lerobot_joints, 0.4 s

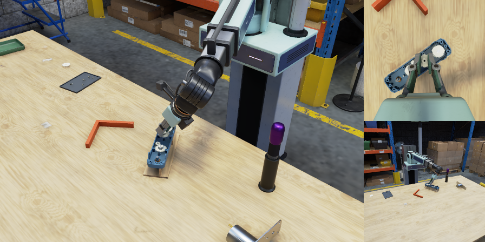R joints -23 80 48 49 -32 -94 -66, 554 86 82, 0 -57 -82, -100 -1 0, 15. Torso joints 640. Base. Camera 1170 742 753, -59 -56 -58, -69 73 0
{"j1.pos": -23.1, "j2.pos": 79.5, "j3.pos": 47.8, "j4.pos": 49.2, "j5.pos": -32.2, "j6.pos": -94.1, "j7.pos": -65.7, "grip.pos": 15, "t1.pos": 640.0, "forward.pos": 0.0, "left.pos": 0.0, "turn_left.pos": 0.0}

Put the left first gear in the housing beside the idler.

{"j1.pos": -23.3, "j2.pos": 79.1, "j3.pos": 48.0, "j4.pos": 49.4, "j5.pos": -31.9, "j6.pos": -93.7, "j7.pos": -65.3, "grip.pos": 9, "t1.pos": 640.0, "forward.pos": 0.0, "left.pos": 0.0, "turn_left.pos": 0.0}
